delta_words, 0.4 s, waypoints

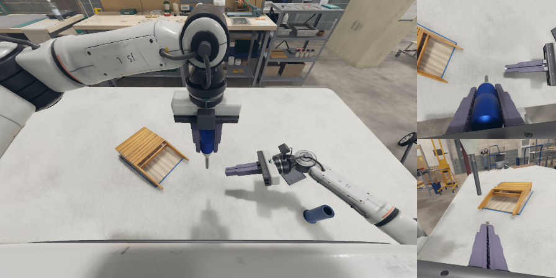R 77 499 230, -95 32 0, 10 28 96, 2. L -4 323 224, 0 100 0, 100 0 -1, 37. Base. Head 0 52. Camera 605, 0 79 62, 100 0 0

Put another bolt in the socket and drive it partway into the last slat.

R left 29 up 8 near 9 tipaway 15 ccw 4 tipleft 7 close 1 L right 38 down 1 near 11 tipaway 0 close 37 B500500500 E500500
